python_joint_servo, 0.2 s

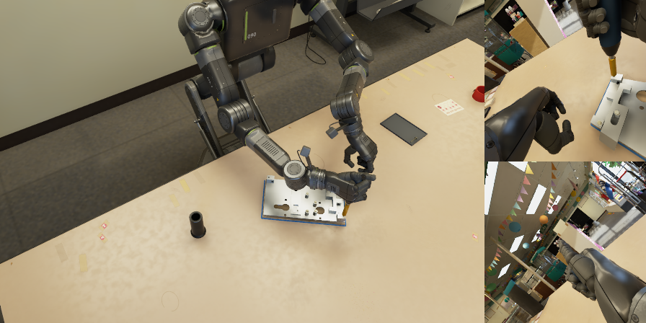R joints 48 2 -6 48 109 -34 -14, 725 -58 215, 27 96 10, 95 -29 15, 0, tips 67 94 79, 22 34 69, 5 29 64, -11 25 60, -27 39 73. L joints 65 7 -66 70 24 -83 74, 615 14 77, 0 -8 -100, -95 -31 2, 5, tips 18 -32 107, 18 -62 108, 6 -43 74, -10 -40 66, -21 -39 60. Torso joints 273. Base. Camera 1072 -720 1057, -54 35 -77, 54 84 0
right.servo_j([0.836, 0.026, -0.106, 0.845, 1.911, -0.594, -0.240])
right.gripper.move(0.000)
right.move_thumb(0.067, 0.094, 0.079)
right.move_index(0.022, 0.034, 0.069)
right.move_middle(0.005, 0.029, 0.064)
right.move_ring(-0.011, 0.025, 0.060)
right.move_little(-0.027, 0.039, 0.073)
left.servo_j([1.138, 0.126, -1.143, 1.224, 0.412, -1.448, 1.292])
left.gripper.move(0.005)
left.move_thumb(0.018, -0.032, 0.107)
left.move_index(0.018, -0.062, 0.108)
left.move_middle(0.006, -0.043, 0.074)
left.move_ring(-0.010, -0.040, 0.066)
left.move_little(-0.021, -0.039, 0.060)
torso.move(0.273)
base.move(0.000, 0.000, 0.000)

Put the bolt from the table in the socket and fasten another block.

right.servo_j([0.835, 0.028, -0.107, 0.844, 1.909, -0.594, -0.239])
right.move_thumb(0.064, 0.096, 0.080)
right.move_index(0.022, 0.035, 0.065)
right.move_middle(0.005, 0.032, 0.058)
right.move_ring(-0.011, 0.028, 0.055)
right.move_little(-0.028, 0.039, 0.071)
left.move_thumb(0.018, -0.032, 0.106)
